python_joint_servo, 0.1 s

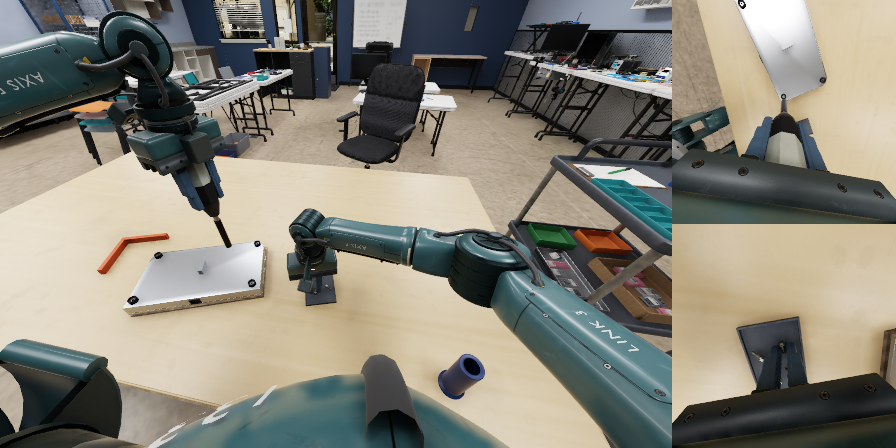R joints 74 -10 -95 64 -104 81 -124, 430 127 15, 0 0 -100, -34 94 0, 10. L joints 121 64 -100 109 -71 102 120, 400 299 297, 0 0 -100, 96 -29 0, 33. Torso joints 346. Base. Head 10 41. Camera 113 15 522, 74 13 -66, 17 -98 0
right.servo_j([1.285, -0.176, -1.659, 1.115, -1.810, 1.415, -2.170])
right.gripper.move(0.010)
left.servo_j([2.107, 1.112, -1.747, 1.908, -1.246, 1.780, 2.088])
left.gripper.move(0.033)
torso.move(0.346)
base.move(0.000, 0.000, 0.000)
head.move(0.174, 0.715)

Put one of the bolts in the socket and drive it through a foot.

right.gripper.move(0.007)
left.servo_j([2.108, 1.111, -1.746, 1.907, -1.244, 1.781, 2.089])
left.gripper.move(0.000)
head.move(0.171, 0.715)
